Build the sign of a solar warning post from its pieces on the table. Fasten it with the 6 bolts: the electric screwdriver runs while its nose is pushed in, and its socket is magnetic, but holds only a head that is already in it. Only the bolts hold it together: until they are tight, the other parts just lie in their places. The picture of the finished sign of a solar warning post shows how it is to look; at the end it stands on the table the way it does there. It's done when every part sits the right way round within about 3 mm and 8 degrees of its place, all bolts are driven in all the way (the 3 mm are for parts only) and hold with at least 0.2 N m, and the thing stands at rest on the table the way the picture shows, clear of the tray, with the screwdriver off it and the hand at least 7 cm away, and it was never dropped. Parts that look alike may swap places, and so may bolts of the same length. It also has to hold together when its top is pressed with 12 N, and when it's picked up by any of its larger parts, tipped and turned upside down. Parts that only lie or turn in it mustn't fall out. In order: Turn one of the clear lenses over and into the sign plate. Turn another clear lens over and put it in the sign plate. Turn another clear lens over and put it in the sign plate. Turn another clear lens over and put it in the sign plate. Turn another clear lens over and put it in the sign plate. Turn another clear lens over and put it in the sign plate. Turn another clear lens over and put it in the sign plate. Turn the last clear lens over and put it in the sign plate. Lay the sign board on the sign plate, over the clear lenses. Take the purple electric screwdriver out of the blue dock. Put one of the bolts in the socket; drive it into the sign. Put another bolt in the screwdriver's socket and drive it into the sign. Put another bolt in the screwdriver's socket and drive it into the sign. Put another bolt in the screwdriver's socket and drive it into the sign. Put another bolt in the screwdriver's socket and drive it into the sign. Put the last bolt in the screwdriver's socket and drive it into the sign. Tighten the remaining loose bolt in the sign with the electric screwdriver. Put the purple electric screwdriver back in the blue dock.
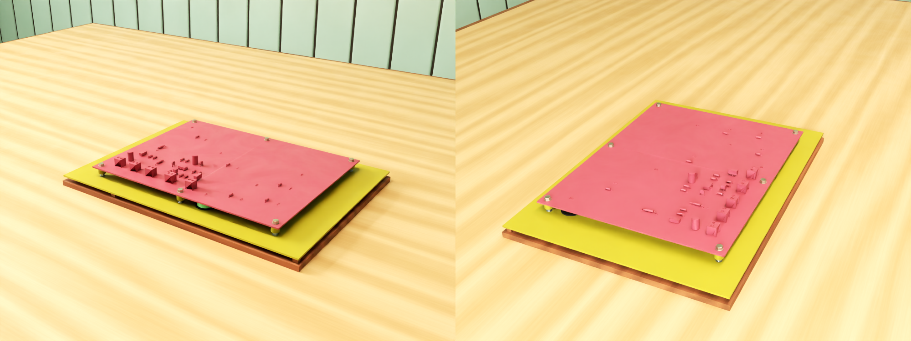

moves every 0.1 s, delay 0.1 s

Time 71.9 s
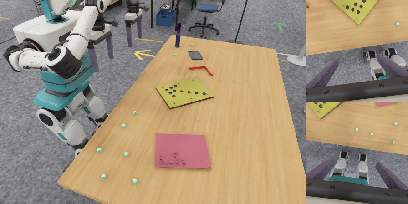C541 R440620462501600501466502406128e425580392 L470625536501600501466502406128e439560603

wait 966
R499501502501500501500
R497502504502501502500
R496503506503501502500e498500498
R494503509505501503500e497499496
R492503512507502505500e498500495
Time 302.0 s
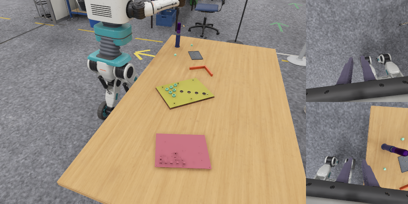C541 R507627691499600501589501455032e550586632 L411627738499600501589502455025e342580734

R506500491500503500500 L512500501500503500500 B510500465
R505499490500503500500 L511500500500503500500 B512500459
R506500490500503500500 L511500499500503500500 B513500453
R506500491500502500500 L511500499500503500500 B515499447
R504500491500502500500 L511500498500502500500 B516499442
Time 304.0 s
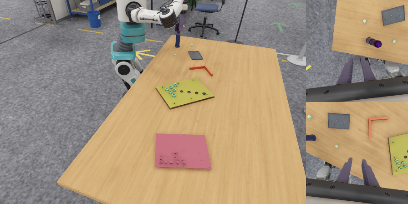C541 R548627592501600502495502400032e514586526 L553628697500600502494502400025e519578757

R502500505 L497499505500498500500 B519499433
R503500504500499500500 L497500506 B517499438
R504500504500498500500 L498500506500498500500 B516499442
R504499506500498500500 L497500507 B515499447
R505500507500498500500 L498500508500498500500 B513499453
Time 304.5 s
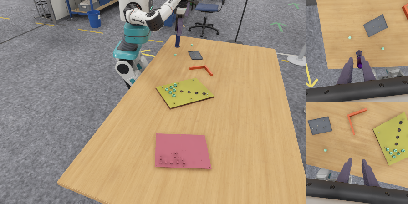C541 R544627573501600502475502403032e499586517 L570628676500600502475502403025e546579743

R506500507500497500500 L498500509500497500500 B512500459
R507500507500497500500 L497500510 B510500465
R508500507500497500500 L498500511499498500500 B508500472
R508500507500497500500 L498500511500497500500 B506500479
R508500508500497500500 L497500512500497500500 B504500486
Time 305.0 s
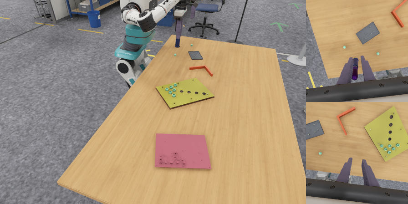C541 R542627563501600502465502406032e490586513 L579628662501600501464501407025e565580732

R508500508499497500500 L498500512500497500500 B502500492
R508500508499497500500 L498500512500497500500
R507500507500498500500 L498500510500497500500
R505500505 L499500507
R503500503500499500500 L499499504500499500500
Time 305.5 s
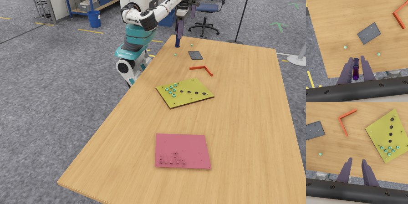C541 R545627565501600501467501405032e494585516 L579628665501600501468501405025e564581736

hold
L500500500
hold
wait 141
L500500500500500500515
R501499502503500499500 L501503501500501500500
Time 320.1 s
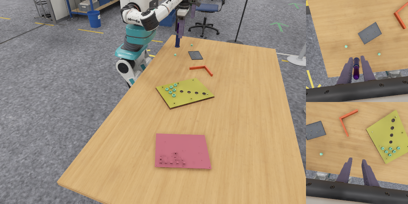C541 R546627565501600501468501405032e494585516 L579628666501600501468501405025e564581736

R503498505507500498500e490496496 L501508503500502500500
R505497508511500496500 L502514505500504500500
R507494511514500495500 L503519506500505500500
R508494513517500494500 L504523507500506500500
R508494514518500494500 L504526508500507500500
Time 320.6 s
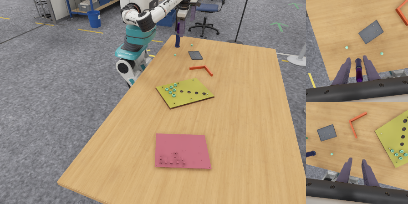C541 R549624571509597524469525408032e488587512 L580636669501600501460501408040e563585739

R507494513517500494500 L505527509500508500500
R508493513517500494500 L505527509500508500500
R508493513518500494500 L505528509500507500500
R507492512518500494500 L505528509500507500500e494508509
R507491512518500494500 L505527509500508500500
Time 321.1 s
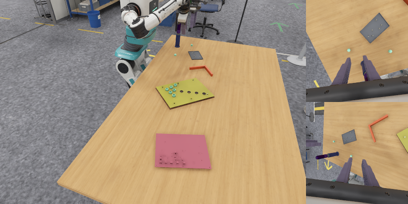C541 R553620577518584552473555421032e481593509 L582650673500600501449501414040e561591743

R508491512518501494500 L504526509500508499500
R508491512517501494500 L504527509500507499500
R507491512517500493500 L505528509500507500500
R507491511518500494500e486510498 L505528509500508500500
R507491511518500494500 L505527509500508500500
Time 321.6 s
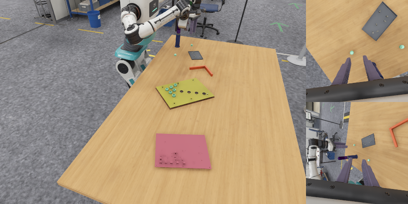C541 R557614584528556578482583447032e472602507 L585667679501600501435501424040e558597748

R507491511517500494500 L504528509500507500500
R506491511517500494500 L504528509500507500500
R507490510518500494500 L504525507500506499500
R506490509518500494500 L503522505500504499500
R506489509517500494500 L502520503500503500500
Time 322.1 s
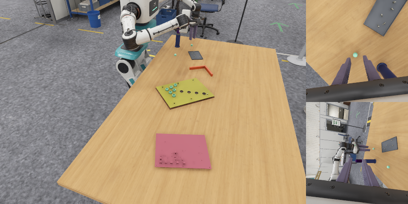C541 R561608590532523592493597478032e468610508 L588682683501600501426501432040e556601749

R506489509517500494500 L501518502500502500500
R505492508515500495500e502525506 L500516501
R504494505511500496500 L501512501
R503496502506500498500 L500507500
R501498501502500499500 L500502500
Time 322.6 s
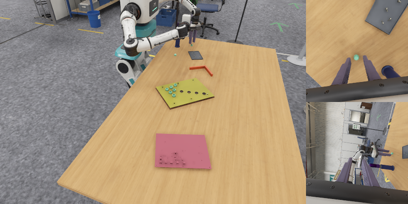C541 R564604593533499594501600500032e469619510 L588689684501600501425501434040e556604749

hold
hold
hold
hold
L500500500
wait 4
L500501500500500500490
L501506501
L501512502
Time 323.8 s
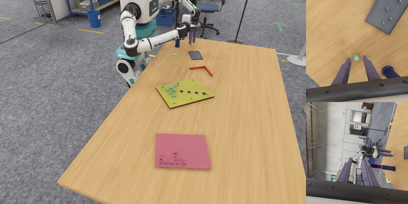C541 R564604593533498594502600501032e469620510 L588690684501600501425501434040e556604749

L501512501
L500508501
L500504500
L500502500
hold
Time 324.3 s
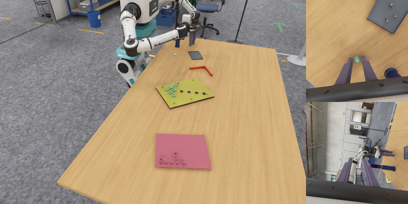C541 R564604593533498594502600501032e469620510 L588695685501600501425501434030e557606748

L500501500500500500484
hold
hold
hold
hold
hold
